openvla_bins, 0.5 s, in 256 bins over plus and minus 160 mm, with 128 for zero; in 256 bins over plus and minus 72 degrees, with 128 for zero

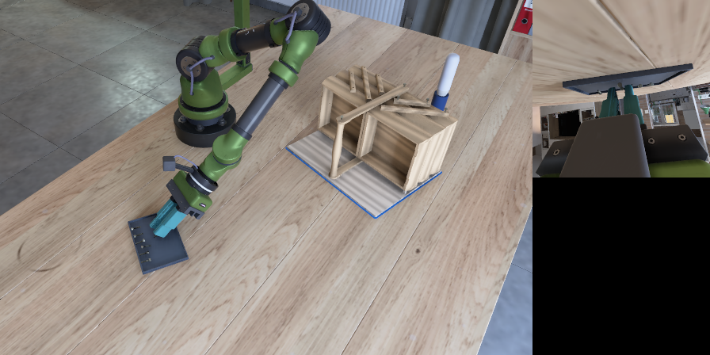R -227 106 966, -67 73 13, 52 59 -61, 12. Camera 1533, 1 -72 -69

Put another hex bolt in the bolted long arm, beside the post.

128 130 131 128 128 128 34
